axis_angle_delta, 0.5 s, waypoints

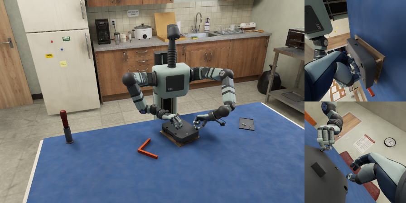R 504 -113 864, 60 35 -72, 62 36 70, 18, tips 13 24 105, 20 55 105, 5 54 106, -8 34 56. L 507 -1 834, 26 -73 -63, 94 34 -1, 0, tips 15 -33 90, 16 -45 91, 5 -37 58, -8 -35 51. Base. Camera 1586 -550 1615, -87 22 -44, 26 97 -3

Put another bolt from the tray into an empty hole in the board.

right gripper: 1.8; thumb: 0.0 0.0 0.0; index: 0.0 0.0 0.0; middle: 0.0 0.1 0.0; ring: 0.0 0.0 0.0
left position: 0.0 0.0 -0.5; rotation: 0.21 -0.98 -0.03 0.1; gripper: 0.0; thumb: 0.0 -0.1 -0.1; index: 0.0 0.2 -0.2; middle: 0.0 0.0 0.0; ring: 0.0 0.0 0.0
base: 0.0 0.0 0.0
